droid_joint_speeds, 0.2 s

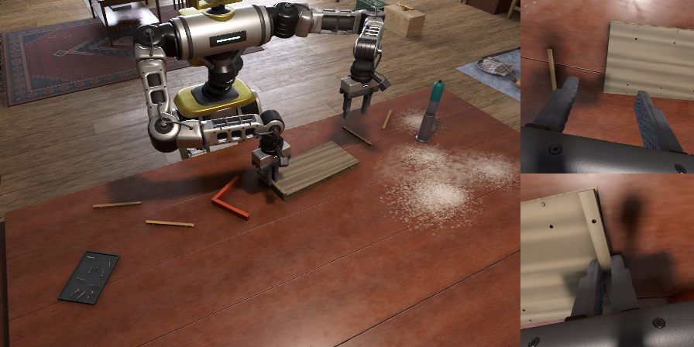R joints 62 13 -84 93 63 -90 69, 385 12 34, 0 1 -100, 17 -99 -1, 10. L joints 69 75 -66 121 87 -96 44, 360 319 178, 0 0 -100, 0 -100 0, 59. Torso joints 390. Base. Camera 1241 -427 880, -69 32 -65, 43 90 -1

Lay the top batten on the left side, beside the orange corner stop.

[0.00, 0.01, 0.00, 0.01, 0.01, 0.01, -0.02, 0.77, 0.00, 0.00, 0.00, 0.00, 0.00, -0.01, 0.00, 0.46, 0.001, 0.000, 0.000, 0.00]
